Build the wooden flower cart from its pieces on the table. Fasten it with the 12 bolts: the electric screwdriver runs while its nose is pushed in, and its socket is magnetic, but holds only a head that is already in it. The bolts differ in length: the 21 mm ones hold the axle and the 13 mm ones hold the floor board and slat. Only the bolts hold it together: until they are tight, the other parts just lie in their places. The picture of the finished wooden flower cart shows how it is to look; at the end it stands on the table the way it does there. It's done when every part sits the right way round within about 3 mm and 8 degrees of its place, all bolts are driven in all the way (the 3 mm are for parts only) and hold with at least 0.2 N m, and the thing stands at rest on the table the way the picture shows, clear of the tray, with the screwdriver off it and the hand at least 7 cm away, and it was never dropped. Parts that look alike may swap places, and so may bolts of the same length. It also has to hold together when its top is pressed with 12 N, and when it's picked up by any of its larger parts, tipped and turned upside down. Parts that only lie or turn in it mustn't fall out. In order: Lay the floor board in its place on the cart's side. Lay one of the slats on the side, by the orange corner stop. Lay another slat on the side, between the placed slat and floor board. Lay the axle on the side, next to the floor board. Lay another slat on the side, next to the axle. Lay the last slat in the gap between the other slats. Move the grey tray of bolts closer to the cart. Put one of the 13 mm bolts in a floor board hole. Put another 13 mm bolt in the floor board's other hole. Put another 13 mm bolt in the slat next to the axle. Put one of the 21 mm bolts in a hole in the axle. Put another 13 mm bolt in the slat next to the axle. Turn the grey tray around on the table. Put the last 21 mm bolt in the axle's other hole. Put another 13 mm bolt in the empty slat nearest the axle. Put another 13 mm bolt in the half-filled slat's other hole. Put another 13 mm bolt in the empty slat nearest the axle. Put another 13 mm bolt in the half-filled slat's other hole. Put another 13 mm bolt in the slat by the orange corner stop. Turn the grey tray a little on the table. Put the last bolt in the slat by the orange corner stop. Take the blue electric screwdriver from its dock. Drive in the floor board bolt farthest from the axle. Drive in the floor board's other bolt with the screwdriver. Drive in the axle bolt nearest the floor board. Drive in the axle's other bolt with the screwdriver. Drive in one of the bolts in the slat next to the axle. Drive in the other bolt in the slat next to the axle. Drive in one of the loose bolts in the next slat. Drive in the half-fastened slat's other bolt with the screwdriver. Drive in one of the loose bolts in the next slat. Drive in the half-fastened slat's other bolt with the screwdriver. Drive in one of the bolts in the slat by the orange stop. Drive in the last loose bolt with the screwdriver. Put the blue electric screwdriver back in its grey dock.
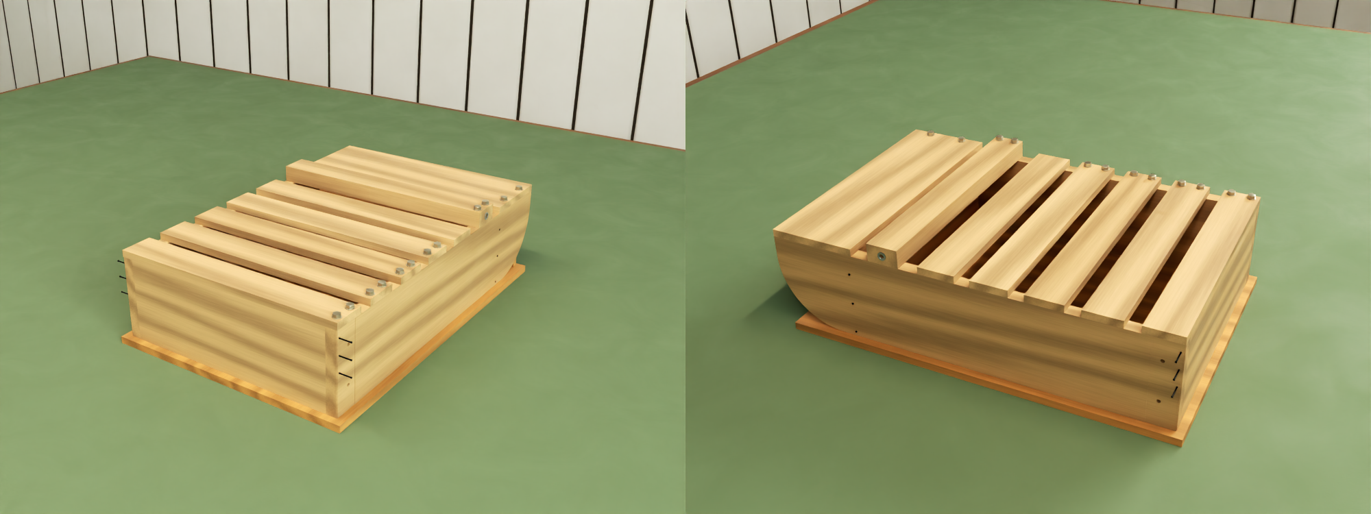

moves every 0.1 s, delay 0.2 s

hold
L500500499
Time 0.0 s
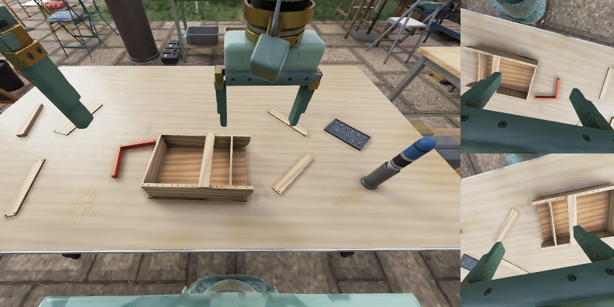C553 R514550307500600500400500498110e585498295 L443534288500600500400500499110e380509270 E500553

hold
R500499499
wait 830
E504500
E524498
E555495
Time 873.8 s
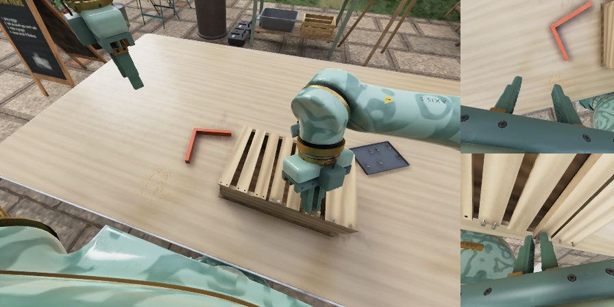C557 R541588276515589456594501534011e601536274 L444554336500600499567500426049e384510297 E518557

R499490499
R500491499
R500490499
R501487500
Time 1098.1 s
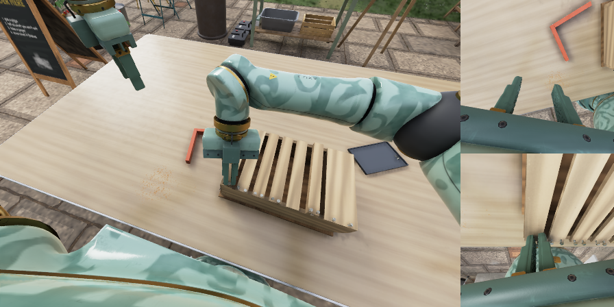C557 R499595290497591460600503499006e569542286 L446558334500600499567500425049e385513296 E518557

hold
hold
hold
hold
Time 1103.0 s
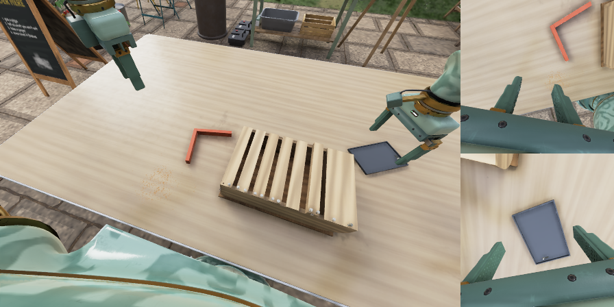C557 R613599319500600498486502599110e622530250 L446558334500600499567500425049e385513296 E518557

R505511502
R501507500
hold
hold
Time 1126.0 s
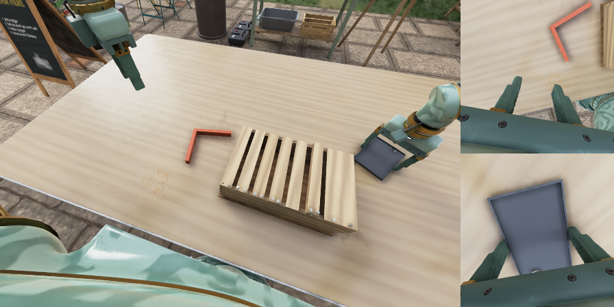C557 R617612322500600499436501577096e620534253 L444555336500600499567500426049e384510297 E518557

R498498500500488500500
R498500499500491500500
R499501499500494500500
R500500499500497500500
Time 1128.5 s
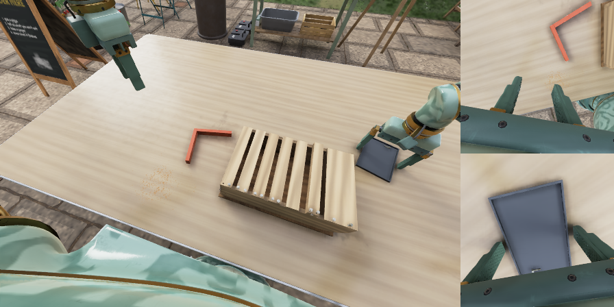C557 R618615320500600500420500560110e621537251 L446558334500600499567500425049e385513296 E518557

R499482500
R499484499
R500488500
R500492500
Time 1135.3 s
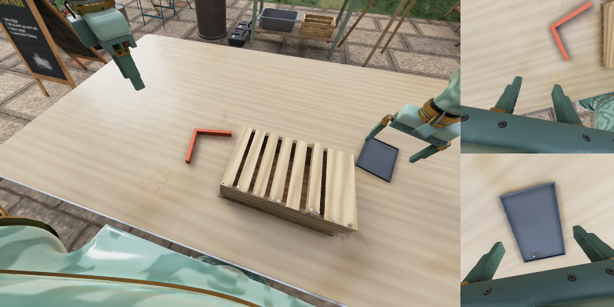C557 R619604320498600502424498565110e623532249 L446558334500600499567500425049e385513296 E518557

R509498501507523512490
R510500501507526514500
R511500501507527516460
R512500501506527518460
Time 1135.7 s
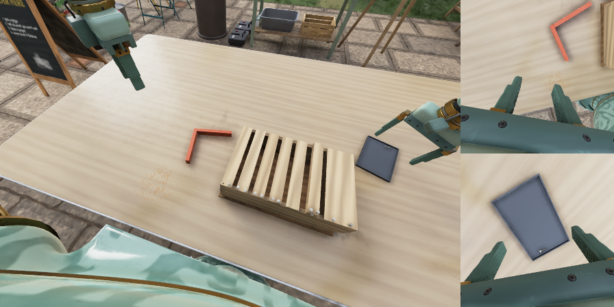C557 R622604321484598514450480584100e626536242 L446558334500600499567500425049e385513296 E518557

R513500501505527519460
R512500501503526520460
R511499500502525521480
R511499500501524522500
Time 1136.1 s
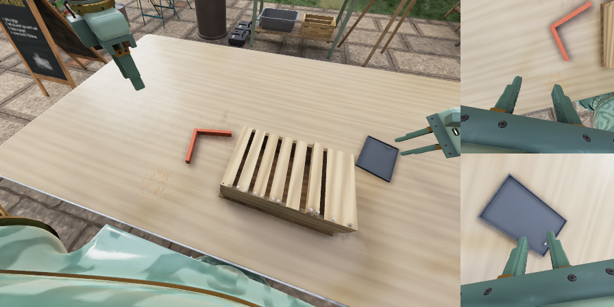C557 R628604321467589530494466594020e629541236 L446558334500600499567500425049e385513296 E518557

R511499500500523523500
R512499500499522524500
R513499500498521525500
R512501500498519524500
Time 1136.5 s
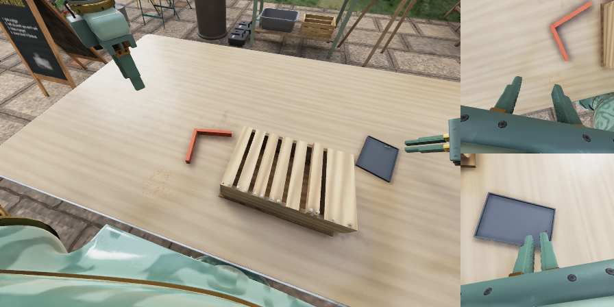C557 R632603322451575544538473588011e629547233 L446558334500600499567500425049e385513296 E518557

R509503500497517523500
R507504500497513519500
R506505500498509514500
R503505500499505508500
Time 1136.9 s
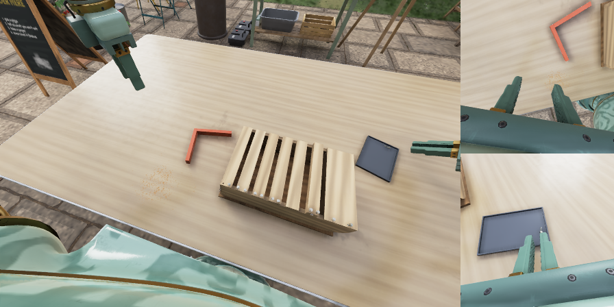C557 R637604322441559555565494576011e627553235 L446558334500600499567500425049e385513296 E518557

R501505500500503504500
R500503500
R500502499500500500500
hold
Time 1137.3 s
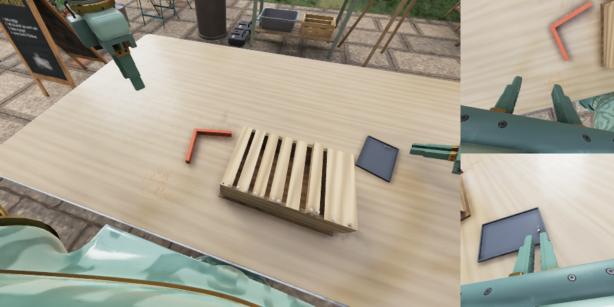C557 R638607322439554558569500572011e626556237 L446558334500600499567500425049e385513296 E518557

R500499500
hold
hold
hold
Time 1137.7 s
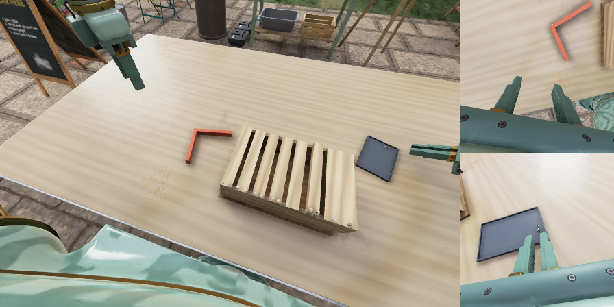C557 R638607322439555558569500573011e626556238 L446558334500600499567500425049e385513296 E518557

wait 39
R497501502500501500500
R494503505500503500500
R491505510500505500500
R488506514500507500500
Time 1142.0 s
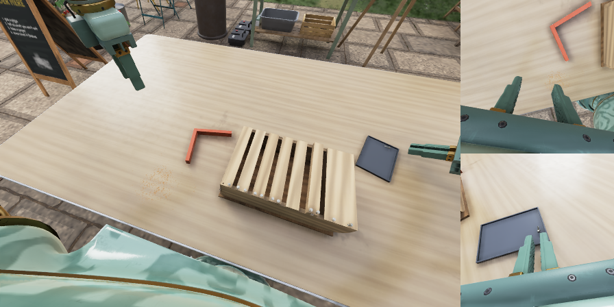C557 R637608323440555559570500571011e626556237 L446558334500600499567500425049e385513296 E518557

R486508515500508500500
R488508513500507500500
R493507508500505500500
R497505503
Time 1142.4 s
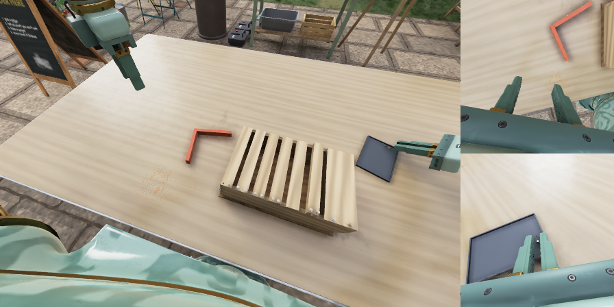C557 R631611329447555564577500564011e627558234 L446558334500600499567500425049e385513296 E518557

R498502500
hold
R499500498
R499500497
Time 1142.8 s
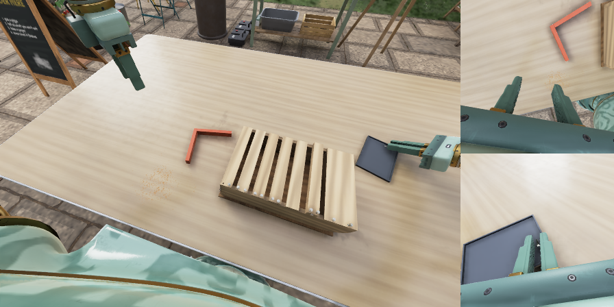C557 R630612330448555565578500562011e627558234 L446558334500600499567500425049e385513296 E518557

R499499497
R498499498
R498500499
R500501499
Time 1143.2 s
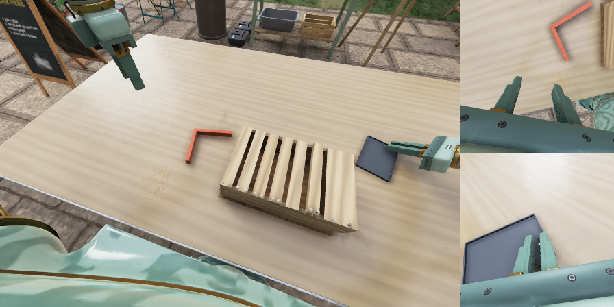C557 R630612329448555565578500562011e627558232 L446558334500600499567500425049e385513296 E518557

R500501499
R499501500
hold
R500500500
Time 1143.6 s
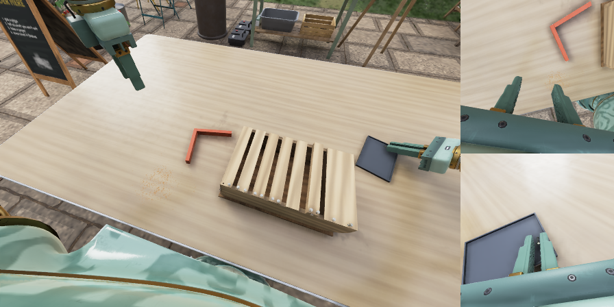C557 R630613329448555565578500562011e627559232 L446558334500600499567500425049e385513296 E518557

R500500500500500500496
hold
hold
R500499499500500500497
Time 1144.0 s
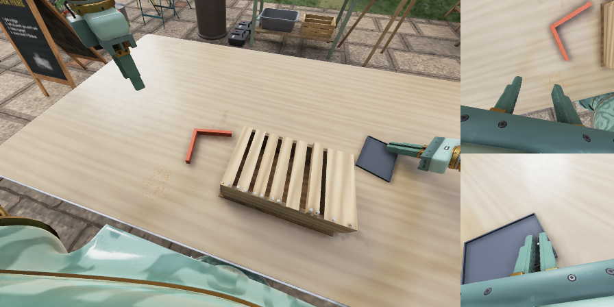C557 R630613329448555565578500562007e627559233 L446558334500600499567500425049e385513296 E518557

hold
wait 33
R500497500
R499493500
R496488499500500499500
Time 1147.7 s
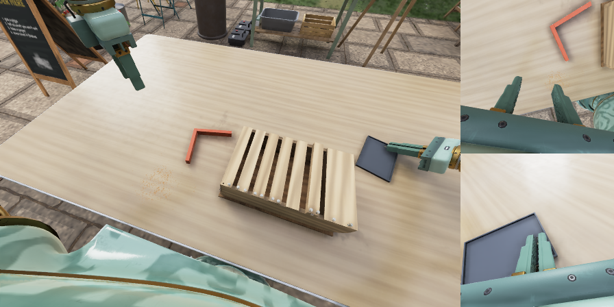C557 R630613329448555565578500562006e627558232 L446558334500600499567500425049e385513296 E518557

R492483497498500498500
R484479495496500497500
R475476493493500496500e510475485
R466476490491500495500
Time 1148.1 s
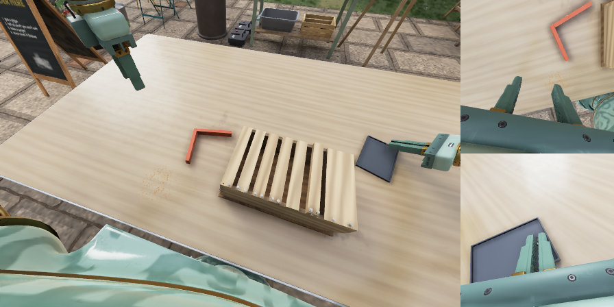C557 R627608329449557564578500562006e630554228 L446558334500600499567500425049e385513296 E518557

R459477486490500494500
R455480485489500493500
R454482487488500493500
R454484489488501493500
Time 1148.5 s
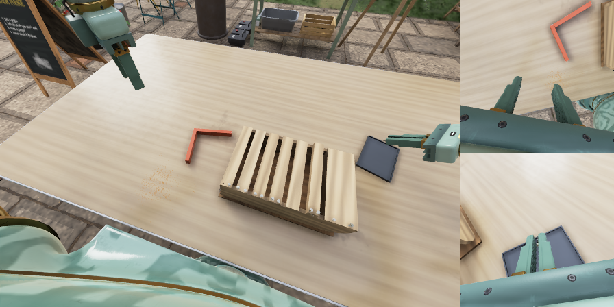C557 R610594326455569556579501562006e632539224 L444554336500600499567500426049e384510298 E518557

R453485488487501493500
R453485486487500493500
R453486486488500493500
R453488486488501493500e491479529
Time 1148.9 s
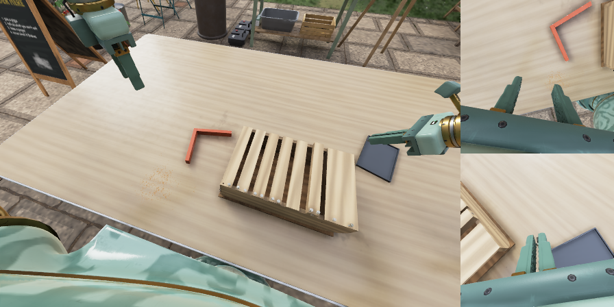C557 R590588321464583543580504560006e631532229 L444554336500600499567500426049e384510298 E518557

R453489486487501492500
R453489486487501492500
R451489485488500492500
R450491483488500492500
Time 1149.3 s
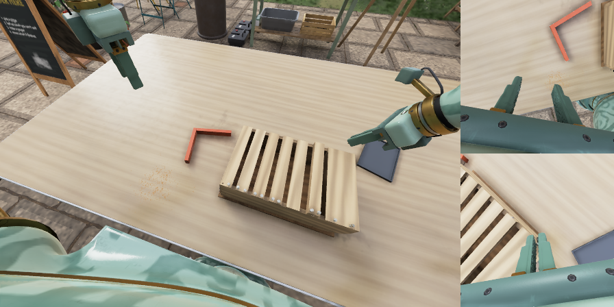C557 R570582315475593528581505558006e625522243 L444553336500600499567500426049e384510297 E518557

R450493484488501492500
R451495485488501492500
R452496484487501492500
R451497485488501492500
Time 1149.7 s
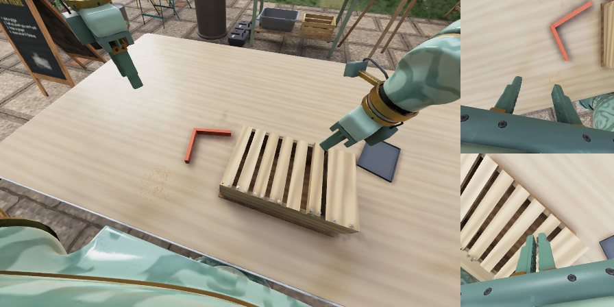C557 R549579308487598511583504556006e612514261 L444553335500600499567500426049e384509297 E518557

R449499487488501492500
R450500487488501492500
R452500487488500492500
R453501486489500491500
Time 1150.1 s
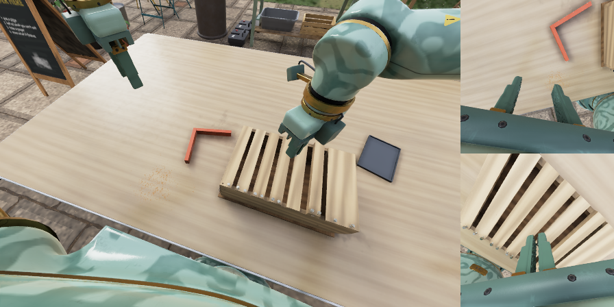C557 R528578302500600493584504554006e590509277 L444553335500600499567500426049e384509297 E518557

R453502485489501491500
R455505486489501492500
R458509487490501493500
R465511489492501494500
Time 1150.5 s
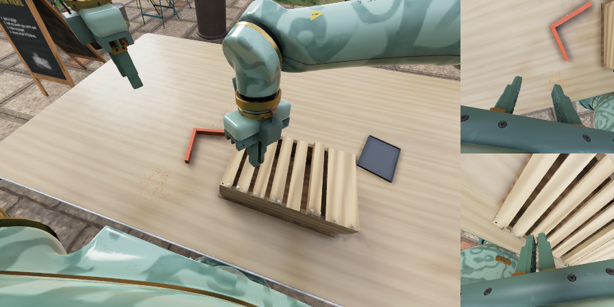C557 R508579296513596476585502552006e564510285 L444553335500600499567500426049e384509297 E518557

R474512492495500496500
R485512495497500498500
R494511498
R499509500
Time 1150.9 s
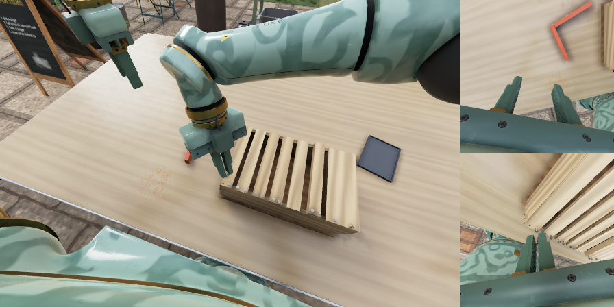C557 R494584292521592466586500552006e548515287 L444553335500600499567500426049e384509297 E518557

R500507500
R500504500
hold
hold
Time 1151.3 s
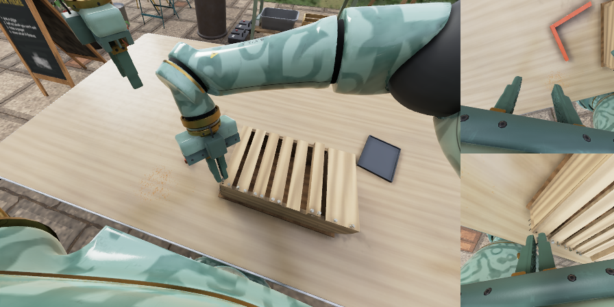C557 R493587292521591465586500552006e547517287 L444553335500600499567500426049e384509297 E518557

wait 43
R500500499
R500502499
R500504500
R500504500
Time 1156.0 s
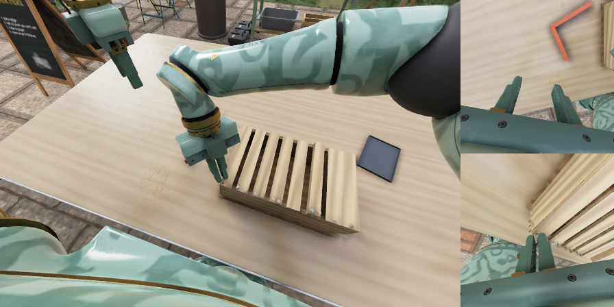C557 R493588292521591465586500552006e548517287 L444553335500600499567500426049e384509297 E518557

R500503499
R500502498
hold
R500500499
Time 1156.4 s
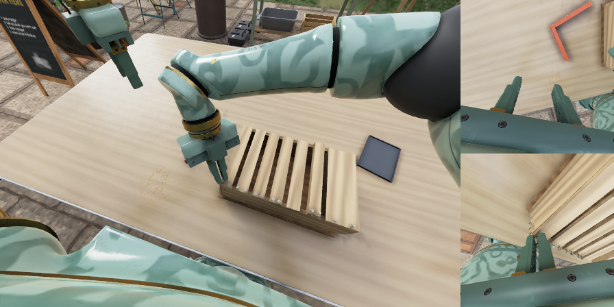C557 R493589292521591465586500552006e547518287 L444553335500600499567500426049e384509297 E518557

R500501498
R500501499
R501501499
R500501500
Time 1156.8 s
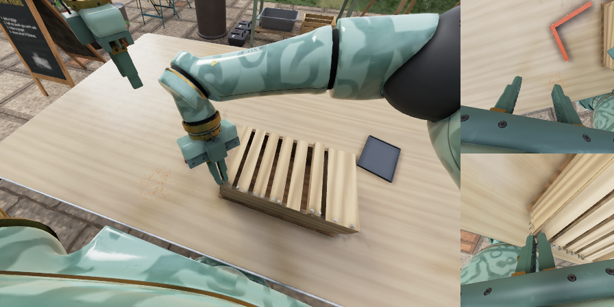C557 R493590292521591465586500552006e547518287 L444553335500600499567500426049e384509297 E518557

hold
R499502500
hold
R499503500
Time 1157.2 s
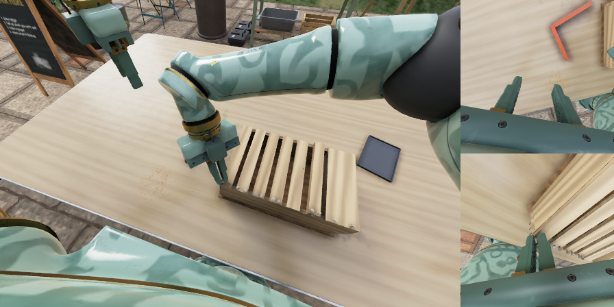C557 R493590292521591465586500551006e547519287 L444553335500600499567500426049e384509297 E518557

R500504500
hold
hold
hold
hold
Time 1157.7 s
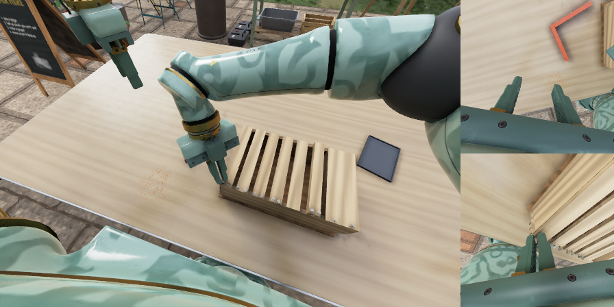C557 R493590292521591464586500551006e547519287 L444553335500600499567500426049e384510297 E518557

hold
hold
hold
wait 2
R500503500
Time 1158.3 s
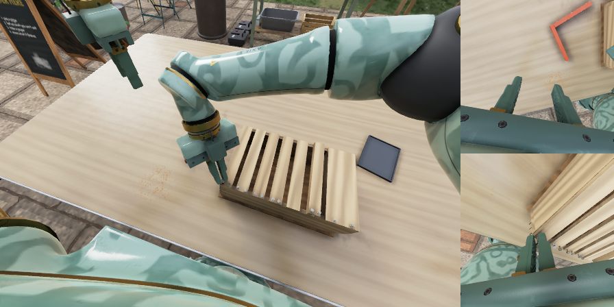C557 R493590292521591464586500551006e547519287 L444553335500600499567500426049e384510297 E518557

R500502500
R500500500
R500498500
R500496500
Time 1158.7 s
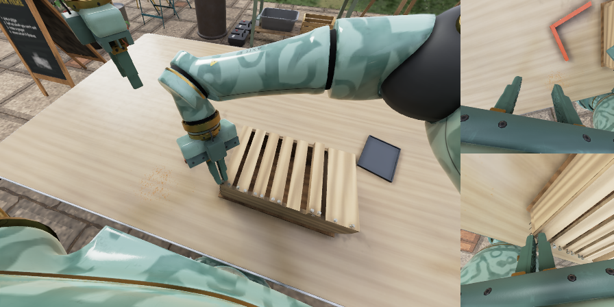C557 R493590292521591465586500552006e547519287 L444553335500600499567500426049e384510297 E518557

hold
hold
hold
hold
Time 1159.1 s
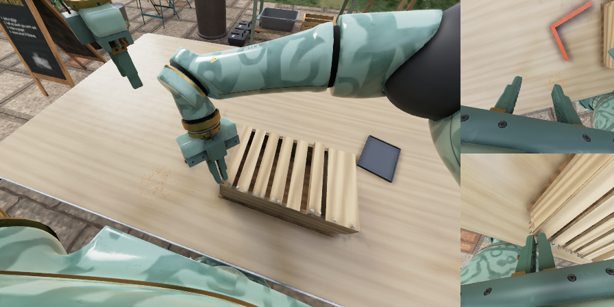C557 R493589292521591465586500552006e547518287 L444553335500600499567500426049e384509297 E518557

R500499499
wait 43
R500500500
R500502500
R500503499
R500502499
